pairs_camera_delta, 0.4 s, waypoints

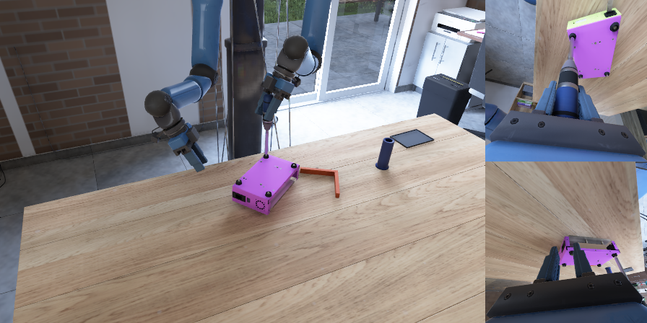R -129 7 1142, 49 76 43, 15 -55 82, 28. L 69 -154 1191, -42 87 26, 55 47 -69, 38. Base. Camera 1547, 0 -83 -56

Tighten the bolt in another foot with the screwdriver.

R: position x=+0 y=+0 z=+0 rotation rx=+0.1 ry=+0.0 rz=+0.0 | L: position x=+0 y=+3 z=+1 grip=-10 | base forward=+0 left=+0 turn_left=+0.0
